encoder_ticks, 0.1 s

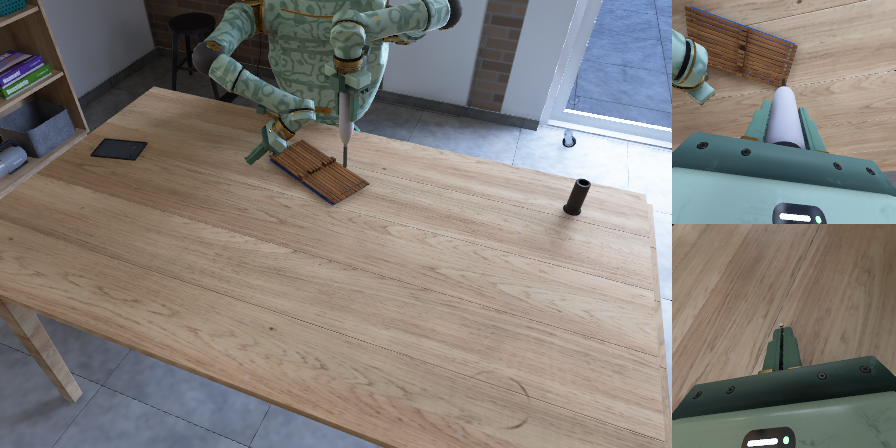R joints 106 9 -117 100 125 -142 39, 505 -152 54, 29 -70 -66, -94 -35 -5, 2. L joints 136 25 -110 82 154 -109 52, 562 138 274, -1 0 -100, 56 83 -1, 36. Torso joints 209. Base. Camera 1688 298 948, -72 -12 -68, -17 99 1
3249,2155,721,3186,3470,431,2491,2,3595,2334,800,2984,3798,813,2643,36,209,0,0,2048

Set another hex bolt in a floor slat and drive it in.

3252,2108,702,3193,3413,440,2445,0,3595,2334,800,2985,3798,813,2642,26,210,0,0,2048
